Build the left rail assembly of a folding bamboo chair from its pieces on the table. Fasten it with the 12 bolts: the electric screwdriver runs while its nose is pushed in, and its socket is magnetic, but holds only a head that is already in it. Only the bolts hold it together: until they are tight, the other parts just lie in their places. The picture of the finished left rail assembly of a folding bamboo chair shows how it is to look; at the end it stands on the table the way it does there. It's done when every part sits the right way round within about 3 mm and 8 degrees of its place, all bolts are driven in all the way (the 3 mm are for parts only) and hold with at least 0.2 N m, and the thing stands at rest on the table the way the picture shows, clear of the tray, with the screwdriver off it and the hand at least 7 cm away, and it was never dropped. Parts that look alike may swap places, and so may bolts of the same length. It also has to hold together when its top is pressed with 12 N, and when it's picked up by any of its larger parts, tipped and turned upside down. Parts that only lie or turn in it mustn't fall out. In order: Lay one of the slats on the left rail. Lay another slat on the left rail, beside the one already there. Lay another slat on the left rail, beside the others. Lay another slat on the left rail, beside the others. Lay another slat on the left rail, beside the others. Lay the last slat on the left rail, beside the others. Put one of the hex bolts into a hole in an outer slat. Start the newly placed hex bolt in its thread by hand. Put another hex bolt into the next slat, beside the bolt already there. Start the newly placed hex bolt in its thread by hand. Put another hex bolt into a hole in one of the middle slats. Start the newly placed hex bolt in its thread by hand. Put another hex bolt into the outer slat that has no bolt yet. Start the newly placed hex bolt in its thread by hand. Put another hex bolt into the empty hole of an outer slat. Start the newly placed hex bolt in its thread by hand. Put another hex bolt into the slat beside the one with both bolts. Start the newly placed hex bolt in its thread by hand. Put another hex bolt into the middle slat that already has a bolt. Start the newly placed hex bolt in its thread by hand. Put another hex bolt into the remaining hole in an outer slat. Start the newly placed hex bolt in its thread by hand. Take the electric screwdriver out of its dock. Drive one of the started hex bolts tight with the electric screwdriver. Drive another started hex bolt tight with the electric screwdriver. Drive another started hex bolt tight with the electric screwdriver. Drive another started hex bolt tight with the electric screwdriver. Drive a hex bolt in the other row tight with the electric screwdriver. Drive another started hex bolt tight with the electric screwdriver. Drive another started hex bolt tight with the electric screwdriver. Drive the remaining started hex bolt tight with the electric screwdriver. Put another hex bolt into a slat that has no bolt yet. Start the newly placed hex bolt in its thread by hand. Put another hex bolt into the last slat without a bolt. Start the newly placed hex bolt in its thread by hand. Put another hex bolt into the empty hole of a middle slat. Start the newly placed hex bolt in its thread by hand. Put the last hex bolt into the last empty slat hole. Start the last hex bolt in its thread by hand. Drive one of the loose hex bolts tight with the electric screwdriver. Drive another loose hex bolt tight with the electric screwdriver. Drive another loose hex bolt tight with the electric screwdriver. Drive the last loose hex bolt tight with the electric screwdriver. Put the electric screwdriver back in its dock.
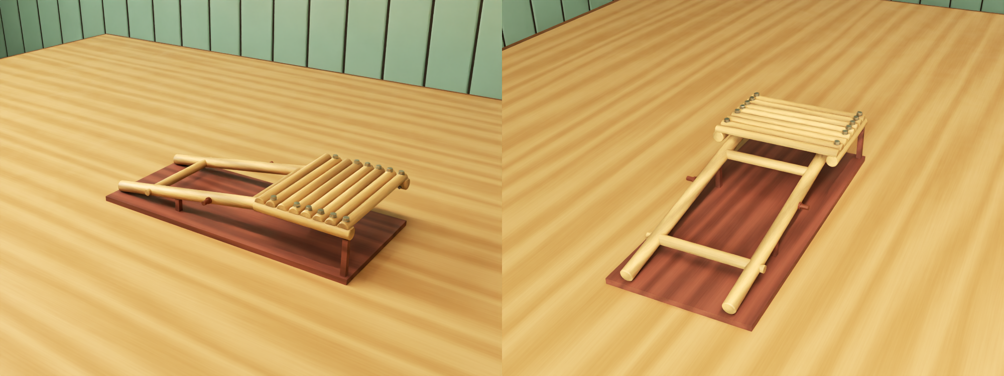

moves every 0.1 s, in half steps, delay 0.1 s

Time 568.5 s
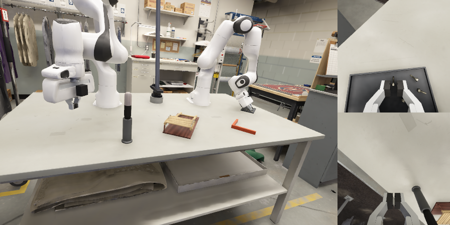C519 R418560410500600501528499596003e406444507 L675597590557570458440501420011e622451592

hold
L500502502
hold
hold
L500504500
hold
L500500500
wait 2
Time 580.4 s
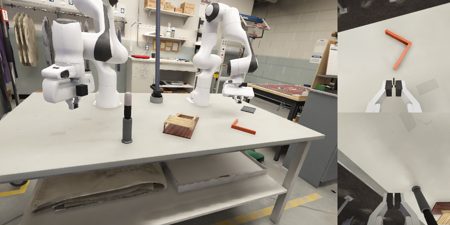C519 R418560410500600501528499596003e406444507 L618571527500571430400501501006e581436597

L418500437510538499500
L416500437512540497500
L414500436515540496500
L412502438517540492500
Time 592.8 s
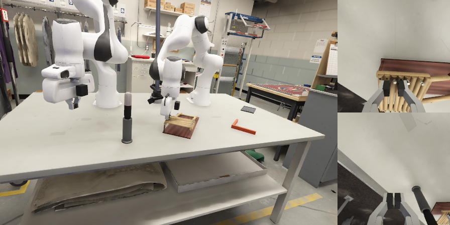C519 R418560410500600501528499596003e406444507 L507583465500600500522500598013e531467560

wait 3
L500502500
hold
hold
L498500500500500500497
L498500500500500500496
L500500502500500500508
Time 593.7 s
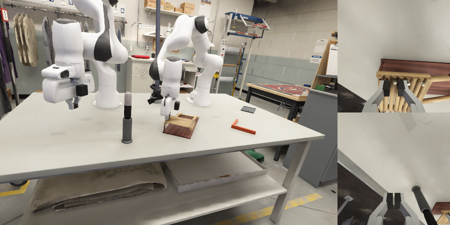C519 R418560410500600501528499596003e406444507 L507583465500600500522500598013e531467560

L500500500500500500508
L500500500500500500497
L500500500500500500497
hold
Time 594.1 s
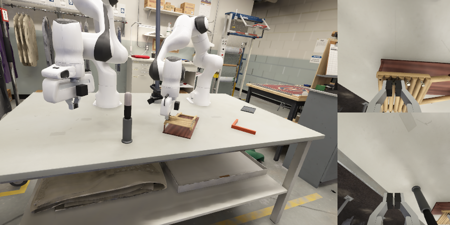C519 R418560410500600501528499596003e406444507 L507583465500600500522500598005e531467560

hold
L500502500500512500500
L502504500500536500500
L502504500500566500500
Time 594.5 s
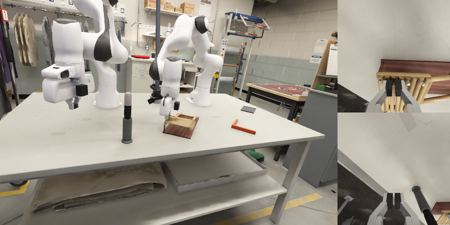C519 R418560410500600501528499596003e406444507 L507583465500600500528500596005e532467560

L502504500500594500500
L502504500500610500500
L500504500500616500500
L500504500500616500500
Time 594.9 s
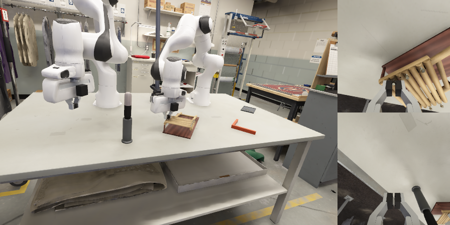C519 R418560410500600501528499596003e406444507 L507584465499600500583500556005e536466557

L500504500500616500500
L500504500500616500500e522498486
L500504500500616500500
L498504500500616500500
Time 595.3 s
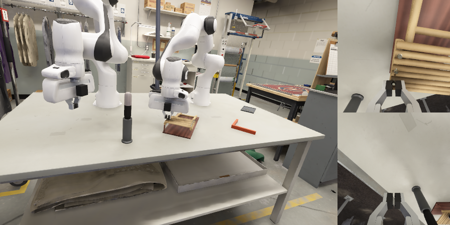C519 R418560410500600501528499596003e406444507 L507584465500600501599500485005e542465554

L500504500500616500500
L498504502500616500500
L498504502500616502500
L498504500500616502500
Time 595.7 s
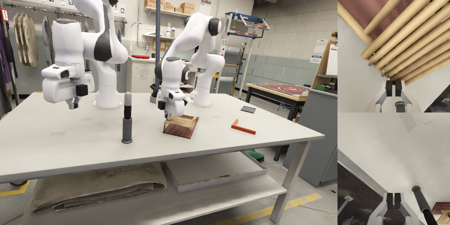C519 R418560410500600501528499596003e406444507 L507584465501600501544500410005e548464551

L498504502500616500500e522504486
L498504502500616500500
L498504502502616500500
L500504500502616500500
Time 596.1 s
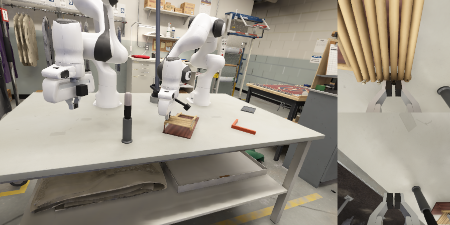C519 R418560410500600501528499596003e406444507 L507584465501600500461501408005e553464549

L500502500502616502500
L500502500502616502500
L500502500500616500500e523506488
L500502500500614500500
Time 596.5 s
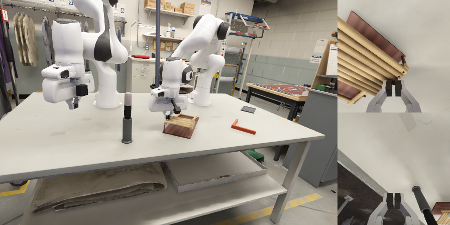C519 R418560410500600501528499596003e406444507 L507584465501600500405501470005e560465546

L500502498500614500500
L502502498502614500500
L502502498502614500500
L500502500500602502500
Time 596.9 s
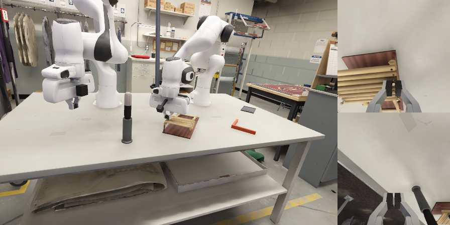C519 R418560410500600501528499596003e406444507 L507584465501600500414501552005e566467543

L500502500500580502500
L500502500500550500500
L500500500500520500500
L500498500
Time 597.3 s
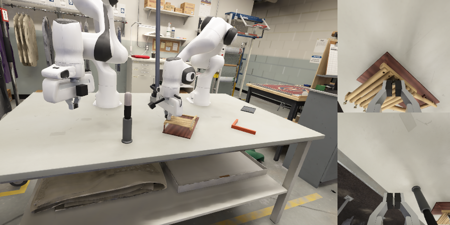C519 R418560410500600501528499596003e406444507 L507584465500600499450501586005e571469541

L500496500500498500500
hold
hold
hold
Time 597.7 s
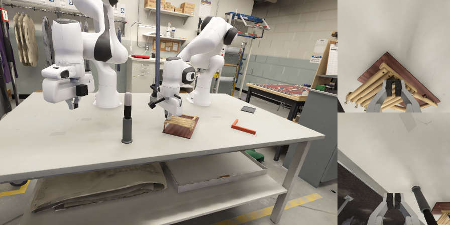C519 R418561410500600501528499596003e406444507 L507583465500600499451501587005e571469541

hold
hold
hold
hold
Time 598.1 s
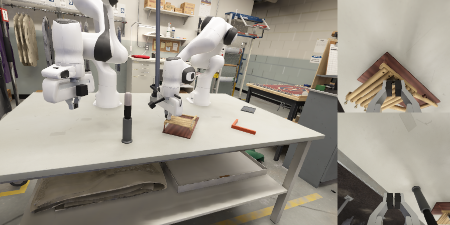C519 R418561410500600501528499596003e406444507 L507583465500600499451501587005e571469541

hold
hold
hold
hold
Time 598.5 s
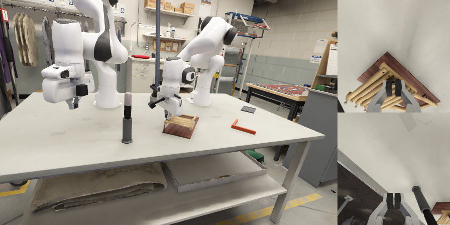C519 R418560410500600501528499596003e406444507 L507583465500600499451501587005e571469541

hold
hold
hold
hold
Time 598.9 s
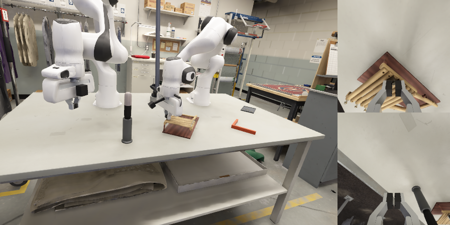C519 R418560410500600501528499596003e406444507 L507583465500600499451501587005e571469541

hold
L500500500
L500502500500500500508
hold
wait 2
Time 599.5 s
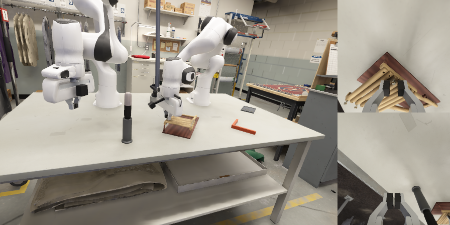C519 R418560410500600501528499596003e406444507 L507583465500600499451501587013e571469541

hold
hold
hold
hold
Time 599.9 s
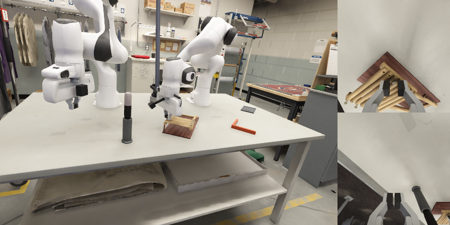C519 R418560410500600501528499596003e406444507 L507583465500600499451501587013e571469541

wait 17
L500498500
L500492500
L502482500500498500500
L506474505500494500509
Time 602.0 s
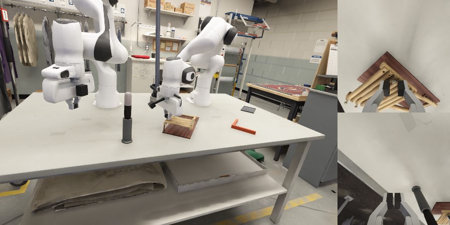C519 R418561410500600501528499596003e406444507 L507583465500600499451501587013e571468542

L513468511500484502500
L520462516500472504500
L534464522498458504500e506454541
L543470529496448504500
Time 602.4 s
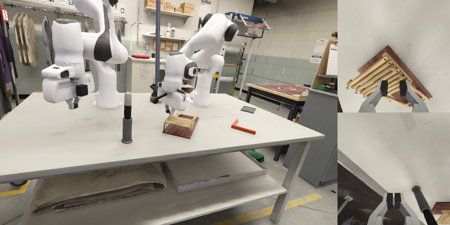C519 R418561410500600501528499596003e406444507 L510576467499600499441500581022e572463546

L550482538496436504500
L556492544495428506500
L559500547494426503500
L561504547492424503500
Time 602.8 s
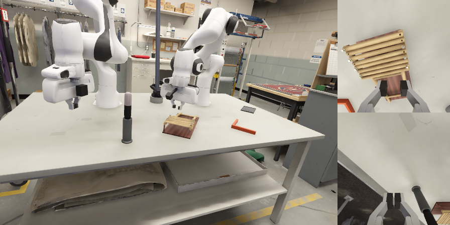C519 R418561410501600501528499596003e406444507 L519572474498600494412501547022e573453557

L558504544492424501500
L558502542492424499500
L558500540492424499500
L562500541492424497500
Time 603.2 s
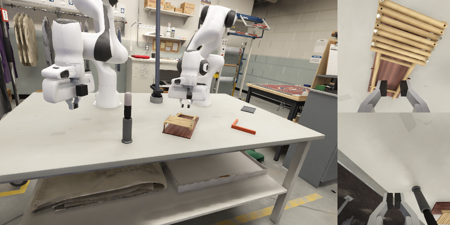C519 R418561410501600501528499596003e406444507 L532573484502599487400501492022e571446567

L562500541494426497500
L564498543494426495500
L563500549495424493500
L561500551495424493500
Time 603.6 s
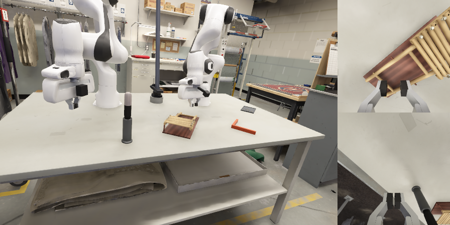C519 R418561410500600501528499596003e406444507 L545572493511598485420500440022e571442575

L561500549497424492500
L561498547497424492500
L559500547499424492500
L557500548499424492500
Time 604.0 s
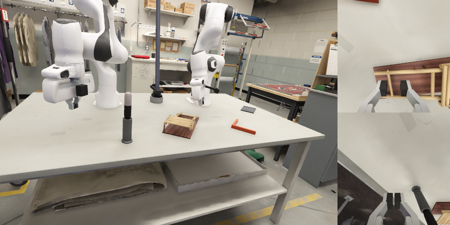C519 R418561410500600501528499596003e406444507 L557572504523597492464500407022e572439583

L557500550501422490500
L557500550503422490500
L557500550503424490500
L559498549505424490500
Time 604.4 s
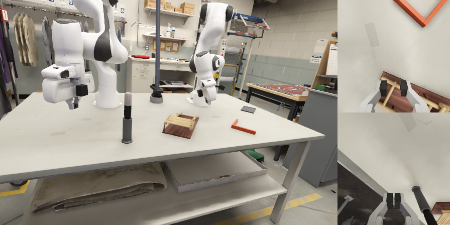C519 R418561410500600501528499596003e406444507 L569572514530595507520500402022e573437588

L561496547505424492500
L562496545507424493500
L559498547509424495500
L557498546509424495500
